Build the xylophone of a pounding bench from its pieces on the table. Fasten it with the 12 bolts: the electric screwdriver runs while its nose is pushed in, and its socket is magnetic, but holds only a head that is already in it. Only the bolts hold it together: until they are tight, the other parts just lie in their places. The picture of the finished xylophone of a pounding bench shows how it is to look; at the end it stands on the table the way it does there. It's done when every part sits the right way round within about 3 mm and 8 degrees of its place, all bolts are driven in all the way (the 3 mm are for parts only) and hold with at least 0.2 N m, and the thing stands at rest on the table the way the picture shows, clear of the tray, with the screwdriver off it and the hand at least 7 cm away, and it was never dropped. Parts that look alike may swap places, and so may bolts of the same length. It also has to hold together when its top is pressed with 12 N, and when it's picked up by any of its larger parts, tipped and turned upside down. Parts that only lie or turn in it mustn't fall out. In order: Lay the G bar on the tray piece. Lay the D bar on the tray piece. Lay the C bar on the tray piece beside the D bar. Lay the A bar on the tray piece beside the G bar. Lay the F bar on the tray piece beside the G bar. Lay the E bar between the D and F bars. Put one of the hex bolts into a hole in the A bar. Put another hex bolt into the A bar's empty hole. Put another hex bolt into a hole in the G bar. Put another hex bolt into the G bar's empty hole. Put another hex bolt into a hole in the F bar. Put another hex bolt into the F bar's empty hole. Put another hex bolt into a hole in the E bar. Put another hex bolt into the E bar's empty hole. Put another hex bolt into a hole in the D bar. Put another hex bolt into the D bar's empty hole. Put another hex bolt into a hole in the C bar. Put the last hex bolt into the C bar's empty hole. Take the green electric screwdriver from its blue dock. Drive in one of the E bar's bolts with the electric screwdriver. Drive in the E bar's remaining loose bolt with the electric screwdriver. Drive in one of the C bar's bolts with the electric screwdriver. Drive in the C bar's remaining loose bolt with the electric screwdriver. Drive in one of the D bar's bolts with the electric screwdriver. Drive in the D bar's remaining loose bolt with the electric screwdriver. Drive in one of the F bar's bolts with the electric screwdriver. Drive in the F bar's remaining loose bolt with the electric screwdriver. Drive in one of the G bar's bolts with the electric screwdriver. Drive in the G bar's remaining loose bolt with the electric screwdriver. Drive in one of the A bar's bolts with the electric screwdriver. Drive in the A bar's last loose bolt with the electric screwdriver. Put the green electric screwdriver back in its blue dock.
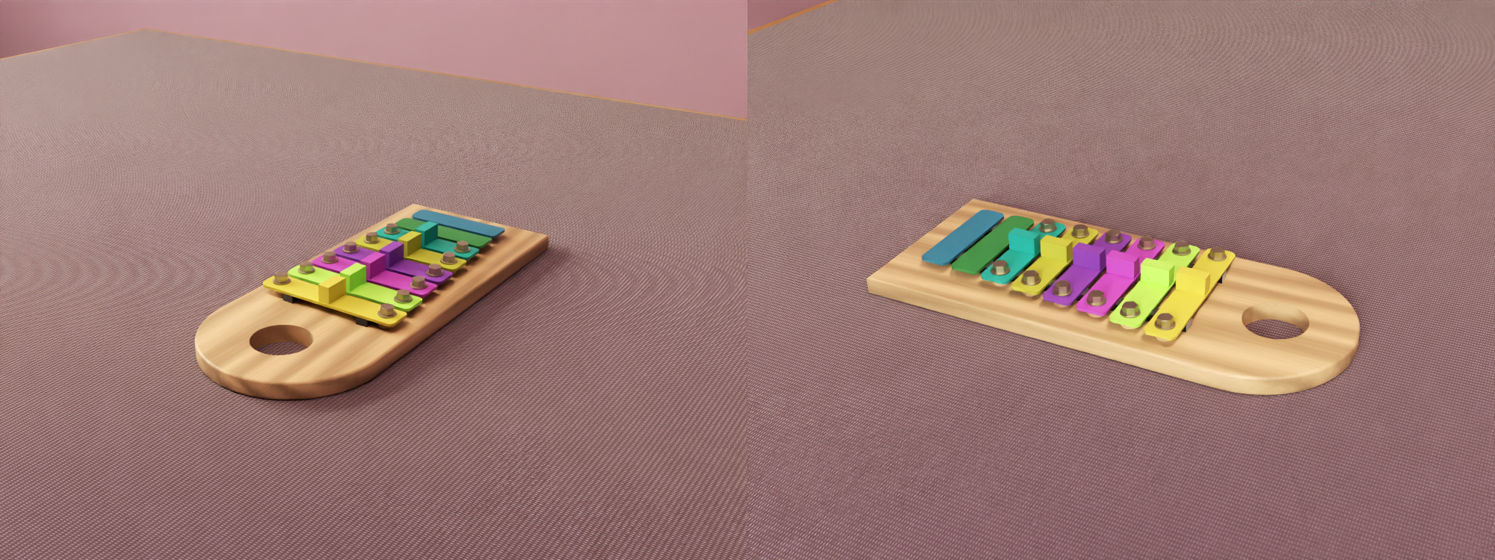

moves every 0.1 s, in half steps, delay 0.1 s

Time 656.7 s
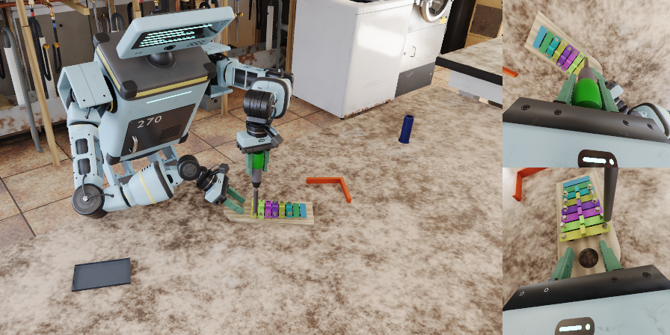C531 R497718555577563496495500400048e383704540 L507677543500600500408500460038e524638616

hold
hold
hold
hold
